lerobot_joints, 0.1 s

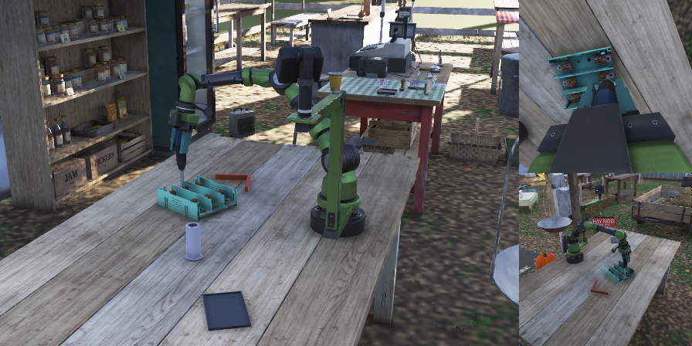R joints 29 46 42 62 -42 88 -88, 549 -26 184, 11 22 -97, 92 -40 1, 37. Camera -346 1702 771, 32 -89 -33, -94 -34 1
{"j1.pos": 29.4, "j2.pos": 45.7, "j3.pos": 41.9, "j4.pos": 62.3, "j5.pos": -42.4, "j6.pos": 87.6, "j7.pos": -87.9, "grip.pos": 40}

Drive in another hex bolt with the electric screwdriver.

{"j1.pos": 29.3, "j2.pos": 46.2, "j3.pos": 41.8, "j4.pos": 62.3, "j5.pos": -42.4, "j6.pos": 88.0, "j7.pos": -88.1, "grip.pos": 29}
